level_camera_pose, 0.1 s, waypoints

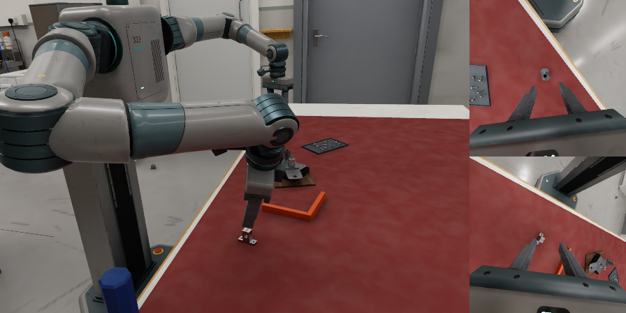R 9 394 663, -16 89 43, 12 -42 90, 60. L 159 415 1443, 0 100 0, -68 0 73, 60. Base. Camera 488, -2 38 93, 100 6 0
R502599416484589543512458590060 L540604611500600500432500573060 B500500500

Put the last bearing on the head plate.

R503604416467589532540483590060 L540604611499600500432500574060
